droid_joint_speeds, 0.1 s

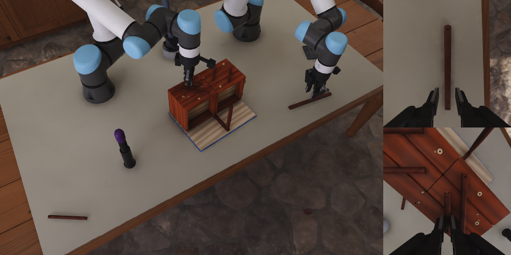R joints 28 -7 118 112 89 -23, 362 -102 201, 0 0 -100, 78 -63 0, 10. L joints -10 16 114 130 90 -108, 590 380 81, -1 0 -100, 99 -13 -1, 31. Camera 1093 -509 1119, -48 27 -83, 49 87 0

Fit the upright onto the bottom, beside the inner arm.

[0.00, 0.01, 0.02, 0.03, 0.00, 0.00, 0.93, 0.00, 0.08, 0.04, 0.12, 0.00, 0.00, 0.64]
